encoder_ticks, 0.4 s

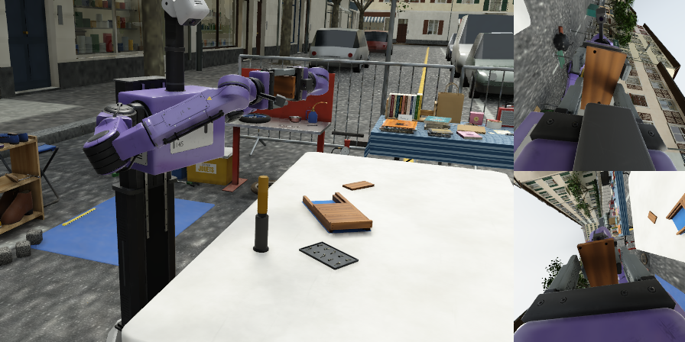R joints 82 48 121 103 136 51 26, 484 -9 1236, 0 100 -1, 0 -1 -100, 74. L joints 117 58 80 111 21 -43 22, 451 17 1237, 0 -100 1, 0 1 100, 58. Torso joints 691. Base. Camera 1267 -1147 1392, -58 77 -28, 79 61 3
2984,2592,3427,3219,3599,2626,2347,74,3383,2703,2960,3313,2289,1561,2301,58,691,0,0,2048

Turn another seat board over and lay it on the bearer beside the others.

2981,2599,3431,3221,3601,2632,2343,74,3383,2715,2958,3316,2289,1550,2304,48,691,0,0,2048
